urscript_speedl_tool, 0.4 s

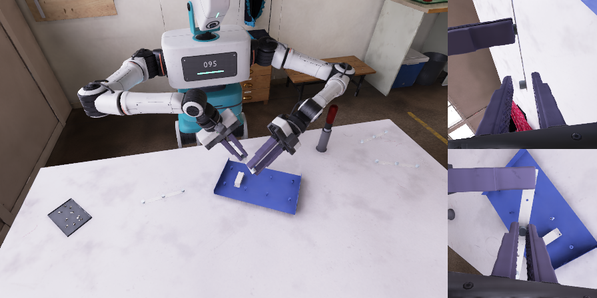R 38 591 611, 51 86 8, -79 50 -35, 11. L 74 588 547, -72 48 -50, 52 85 7, 28. Base. Camera 801, -2 68 74, 100 4 0

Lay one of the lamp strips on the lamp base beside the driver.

speedl(in_tool([0.000, 0.000, 0.000, 0.00, 0.00, 0.00]), a=5) # right
rq_move(254) # right
speedl(in_tool([0.000, 0.005, -0.073, -0.02, -0.02, -0.01]), a=5) # left
rq_move(200) # left
set_base([0.000, 0.000, 0.000])
